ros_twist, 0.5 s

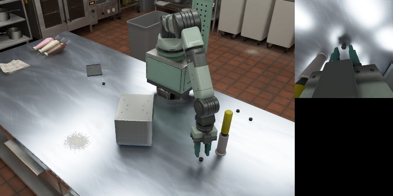R 362 418 48, 7 8 -99, 78 -63 0, 32. Camera 1136 790 892, -62 -54 -57, -66 75 0

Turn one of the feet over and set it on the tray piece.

twist: {linear: {x: -0.009, y: -0.007, z: -0.017}, angular: {x: 0.20, y: -0.17, z: 0.00}}
gripper: {position: 0.032}
